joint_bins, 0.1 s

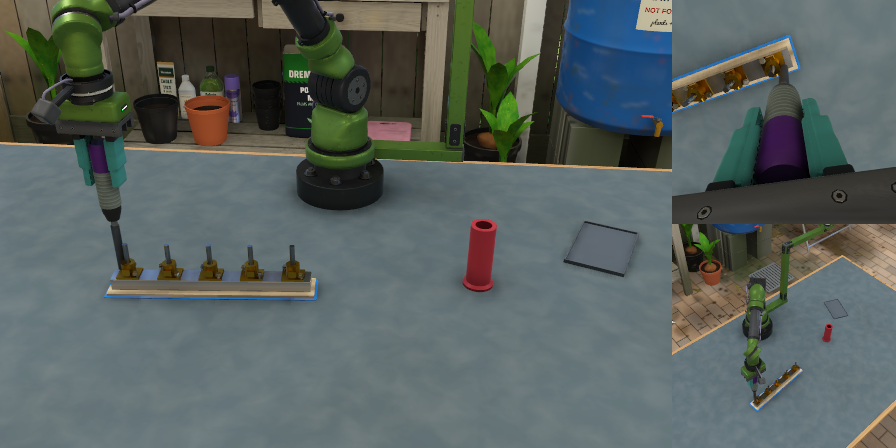R joints 35 28 -8 80 -21 87 116, 359 -306 192, 0 1 -100, -8 -100 -1, 32. Camera 1293 145 668, -86 -10 -50, -11 99 -1

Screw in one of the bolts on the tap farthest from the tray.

128 128 128 125 126 133 126 0
